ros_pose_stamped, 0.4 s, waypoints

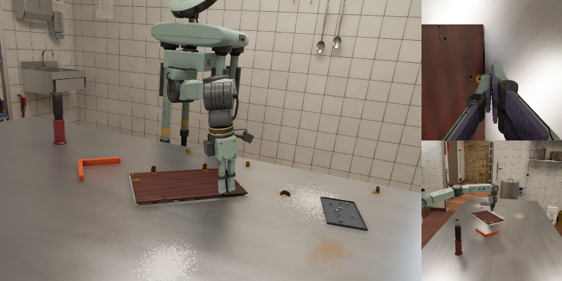R 791 404 48, -11 14 -98, 78 62 0, 0. Base. Camera 1539 603 403, -91 -31 -29, -34 94 8
pose: {position: {x: 0.7915, y: 0.4042, z: 0.0481}, orientation: {x: -0.434, y: -0.897, z: -0.038, w: 0.078}}
gripper: {position: 0.0000}
base: {forward: 0.0000, left: 0.0000, turn_left: 0.000}

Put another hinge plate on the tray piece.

pose: {position: {x: 0.7842, y: 0.3999, z: 0.0428}, orientation: {x: -0.430, y: -0.899, z: -0.038, w: 0.078}}
